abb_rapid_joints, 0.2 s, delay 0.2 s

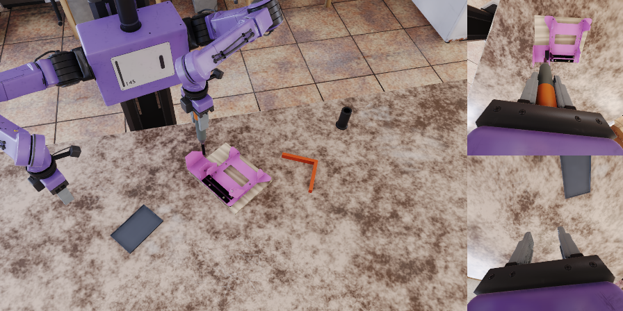R joints 134 69 57 104 67 118 -120, 471 -359 982, 0 0 -100, 93 37 0, 50. L joints 129 31 76 100 86 112 131, 445 78 1049, 2 0 -100, 98 22 2, 30. Torso joints 656. Base. Camera 1162 -136 1932, -52 24 -82, 41 91 0
T_ROB_R: MoveAbsJ [134.4,68.7,57.4,103.8,66.9,118.1,-120.2], vmax, fine, tool0;
T_ROB_R: g_MoveTo 50.0;
T_ROB_L: MoveAbsJ [128.7,31.3,76.1,100.1,86.3,112.0,131.3], vmax, fine, tool0;
T_ROB_L: g_MoveTo 29.6;
Set_torso [655.9];
Set_base [0.0,0.0,0.0];

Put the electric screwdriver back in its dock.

T_ROB_R: MoveAbsJ [134.5,68.8,57.4,103.8,66.8,118.1,-120.3], vmax, fine, tool0;
T_ROB_L: MoveAbsJ [135.7,47.7,69.9,108.3,79.9,115.9,136.1], vmax, fine, tool0;
T_ROB_L: g_MoveTo 0.0;
Set_base [0.1,0.0,0.0];
